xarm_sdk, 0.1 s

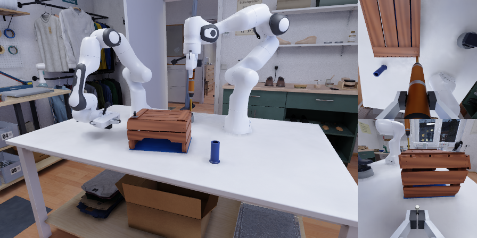R 419 -270 94, -17 98 -12, 99 17 0, 2. L 287 135 360, 1 -2 -100, -97 -23 0, 31. Camera 1372 523 468, -88 -38 -29, -39 92 -1
right.set_servo_cartesian([419.4, -270.2, 94.1, 180.0, -83.2, 100.0])
right.set_gripper_position(22)
left.set_servo_cartesian([287.5, 134.7, 360.5, -179.8, -1.4, -76.6])
left.set_gripper_position(328)

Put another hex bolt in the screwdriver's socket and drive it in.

right.set_servo_cartesian([419.4, -270.1, 94.2, 180.0, -83.2, 99.9])
right.set_gripper_position(80)
left.set_servo_cartesian([287.1, 135.5, 356.7, -179.7, -0.9, -76.6])
left.set_gripper_position(0)
